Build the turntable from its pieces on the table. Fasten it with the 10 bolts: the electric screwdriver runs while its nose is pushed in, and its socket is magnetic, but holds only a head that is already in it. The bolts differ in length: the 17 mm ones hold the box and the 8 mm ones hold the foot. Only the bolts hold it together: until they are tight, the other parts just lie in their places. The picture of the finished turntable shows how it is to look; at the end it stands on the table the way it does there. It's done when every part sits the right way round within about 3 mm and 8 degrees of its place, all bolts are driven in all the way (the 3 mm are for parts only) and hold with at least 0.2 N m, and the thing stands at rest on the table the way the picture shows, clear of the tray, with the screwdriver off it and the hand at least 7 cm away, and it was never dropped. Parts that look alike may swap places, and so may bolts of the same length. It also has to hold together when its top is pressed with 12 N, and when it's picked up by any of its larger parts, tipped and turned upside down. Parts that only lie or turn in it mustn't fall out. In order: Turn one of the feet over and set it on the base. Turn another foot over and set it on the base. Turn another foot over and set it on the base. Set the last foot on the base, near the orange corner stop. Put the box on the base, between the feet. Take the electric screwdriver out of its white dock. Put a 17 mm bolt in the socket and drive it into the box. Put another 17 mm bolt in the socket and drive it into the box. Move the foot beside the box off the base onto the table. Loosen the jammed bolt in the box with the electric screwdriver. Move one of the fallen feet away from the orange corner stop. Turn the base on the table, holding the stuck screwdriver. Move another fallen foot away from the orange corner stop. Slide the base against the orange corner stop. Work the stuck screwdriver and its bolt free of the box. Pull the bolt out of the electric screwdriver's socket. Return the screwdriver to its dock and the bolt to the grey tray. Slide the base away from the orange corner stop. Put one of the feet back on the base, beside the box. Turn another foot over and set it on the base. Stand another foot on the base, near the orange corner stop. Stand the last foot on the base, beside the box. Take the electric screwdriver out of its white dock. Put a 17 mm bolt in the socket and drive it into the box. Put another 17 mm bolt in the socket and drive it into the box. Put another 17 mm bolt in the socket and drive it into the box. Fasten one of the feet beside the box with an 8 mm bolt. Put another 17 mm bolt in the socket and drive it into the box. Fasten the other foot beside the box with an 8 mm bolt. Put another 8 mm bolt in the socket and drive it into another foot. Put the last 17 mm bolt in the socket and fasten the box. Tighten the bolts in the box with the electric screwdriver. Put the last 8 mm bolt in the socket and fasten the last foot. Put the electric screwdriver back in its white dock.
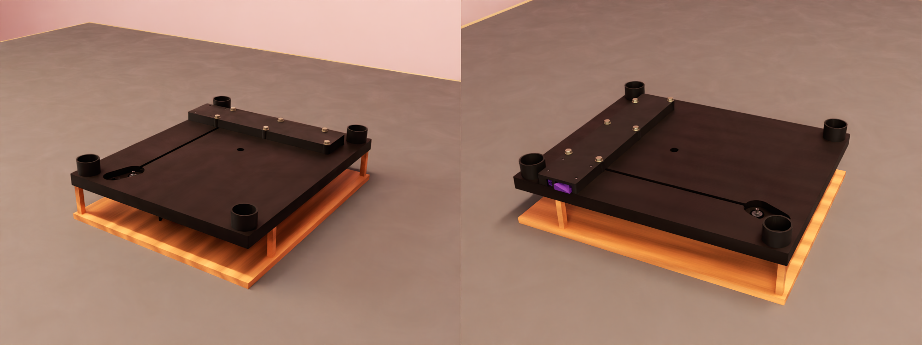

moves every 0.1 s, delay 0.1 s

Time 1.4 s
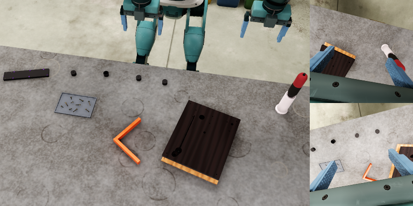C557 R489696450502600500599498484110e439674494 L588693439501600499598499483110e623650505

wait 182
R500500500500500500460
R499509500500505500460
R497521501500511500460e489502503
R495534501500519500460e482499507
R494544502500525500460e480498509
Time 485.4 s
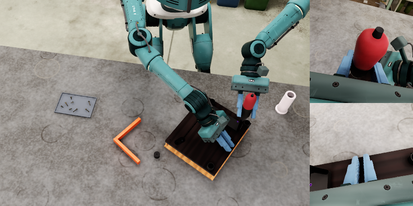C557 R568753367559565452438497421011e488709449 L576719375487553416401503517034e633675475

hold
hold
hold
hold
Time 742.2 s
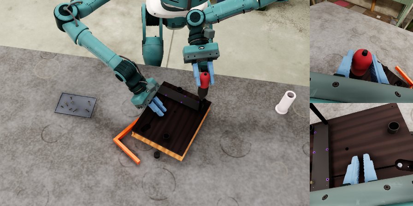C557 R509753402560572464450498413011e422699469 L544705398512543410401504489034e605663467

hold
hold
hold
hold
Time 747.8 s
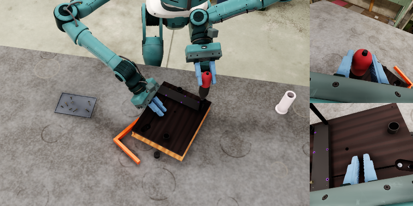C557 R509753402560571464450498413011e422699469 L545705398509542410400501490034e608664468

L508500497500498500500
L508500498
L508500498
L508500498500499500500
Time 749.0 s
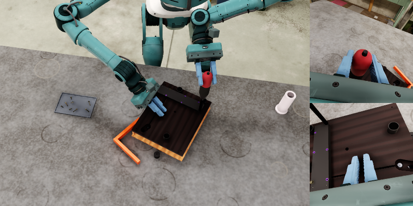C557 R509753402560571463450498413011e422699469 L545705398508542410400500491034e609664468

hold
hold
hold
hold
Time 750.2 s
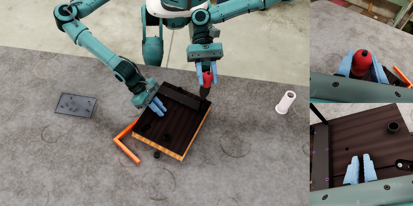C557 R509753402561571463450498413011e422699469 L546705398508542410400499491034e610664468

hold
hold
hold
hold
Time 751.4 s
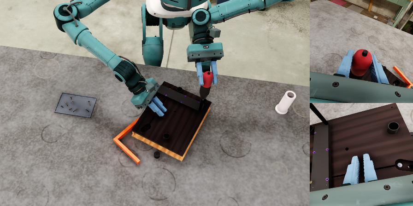C557 R509753402561570463450498413011e422700469 L546705398508542410400499491034e610664468

L509500497501498500500
R499527500 L510500497
hold
L510500498500498500500
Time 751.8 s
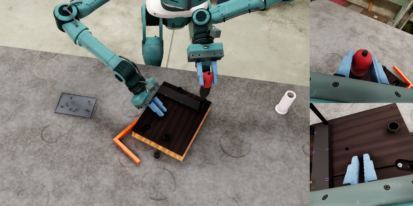C557 R509753402561570463450498413011e422700469 L546705398507543410400499491034e610664468

R499528500 L511500498
L511500497501498501500
hold
hold
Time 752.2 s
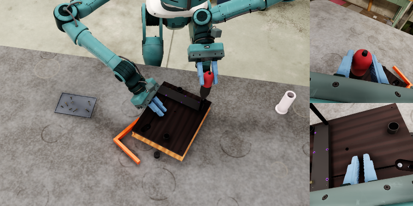C557 R509753402561570463450498413011e422700469 L547705398507543410400498492034e611664468

hold
hold
hold
hold
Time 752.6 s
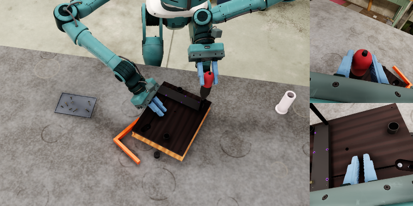C557 R509753402561570463450498413011e422700469 L547705398507543410400498492034e611664468

hold
hold
hold
hold
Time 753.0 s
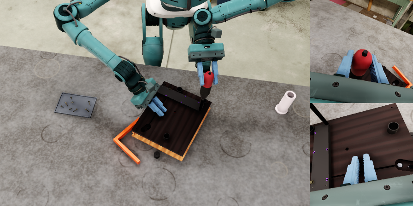C557 R509753402561570463450498413011e422700469 L547705398507543410400498492034e611664468

hold
hold
hold
hold
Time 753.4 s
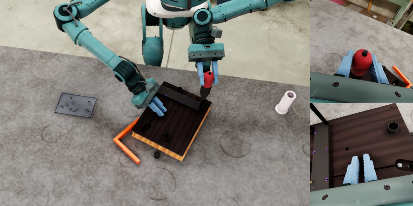C557 R510753402561570463450498413011e422700469 L547705398507543410400498492034e611664468

hold
L511501498500498501500
hold
L511501497
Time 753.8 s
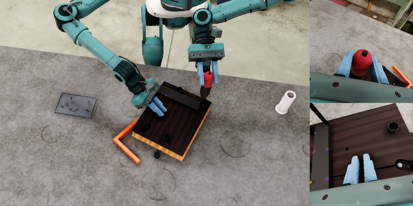C557 R510753402561570463450498413011e422700469 L547705398506543410400498492034e612664468

L511501497
L512501497
hold
hold
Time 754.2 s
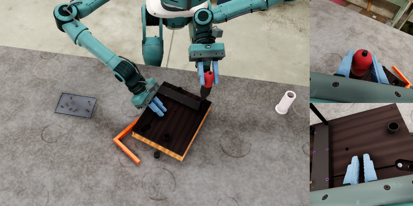C557 R510753402561570463450498413011e422700469 L547705399506543410400497492034e612664468

hold
hold
hold
hold
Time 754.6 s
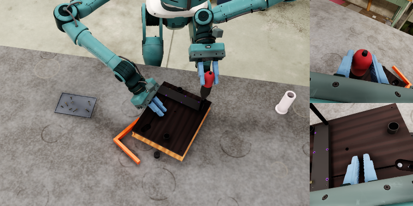C557 R510753402561570463450498413011e422700469 L547705398506543410400497492034e612664468

hold
hold
hold
hold
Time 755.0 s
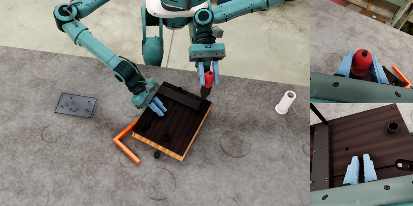C557 R510753402561570463450498413011e422700469 L547705398506543410400497492034e612664468

hold
hold
hold
L511501497501498501500
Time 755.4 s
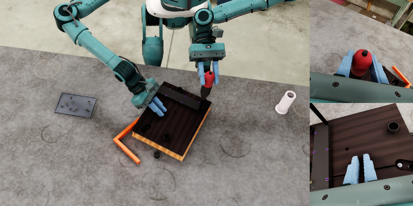C557 R510753402561570463450498413011e422700469 L547705398506543410400497492034e612664468

L512501497
L512501497
L512501497
L513501497
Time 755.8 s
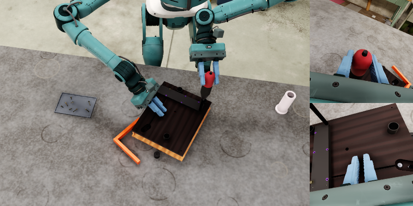C557 R510753402561570463451498413011e422700469 L547705398505543410400497493034e613665468

hold
L513501497
L513501497502498500500
hold
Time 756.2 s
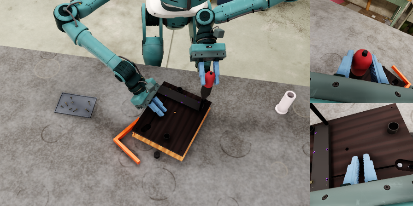C557 R510753402561570463451498413011e422700469 L547705398505543410400496493034e613665469

L513501498501497500500
L512501498
hold
hold
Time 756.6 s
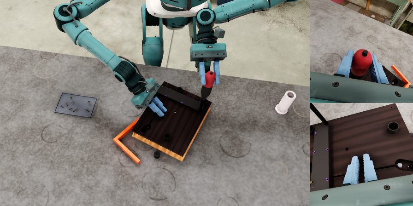C557 R510753402561570463451498413011e422700469 L547705398504543410400496494034e614665469

hold
hold
hold
hold
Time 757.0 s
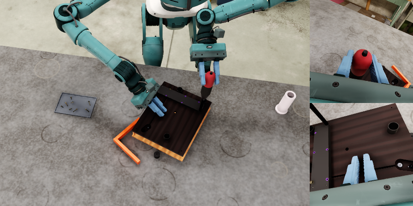C557 R510753402561570463451497413011e422700469 L547705398504543410400496494034e614665469

hold
hold
hold
L513501497502497500500
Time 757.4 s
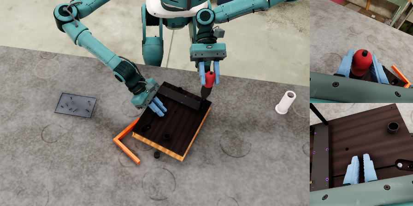C557 R510753402561570463451497413011e422700469 L547705398504543410400496494034e614665469

hold
L514501498
L514501498
L514501498
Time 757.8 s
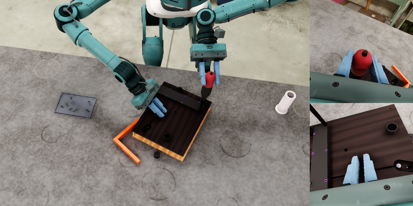C557 R510753401561570463450497413012e422700469 L548705398504543410400496494034e614665469

hold
hold
hold
hold
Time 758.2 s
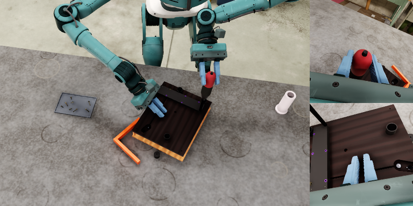C557 R510753401561569462450497413012e422700469 L548705398504543410400496494034e614665469

hold
hold
hold
hold
